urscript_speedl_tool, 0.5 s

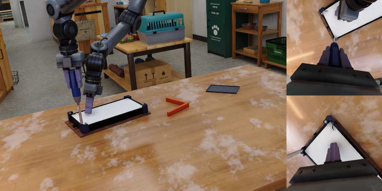R -290 535 1321, -26 95 -17, 2 18 98, 0. L -297 374 1199, 0 100 -1, 100 0 -9, 30. Base. Camera 583, -3 35 94, 100 10 0

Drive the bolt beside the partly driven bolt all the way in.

speedl(in_tool([0.000, 0.000, 0.000, 0.00, 0.00, 0.00]), a=5) # right
rq_move(249) # right
speedl(in_tool([0.002, 0.001, 0.002, 0.00, 0.00, 0.00]), a=5) # left
rq_move(255) # left
set_base([0.000, 0.000, 0.000])
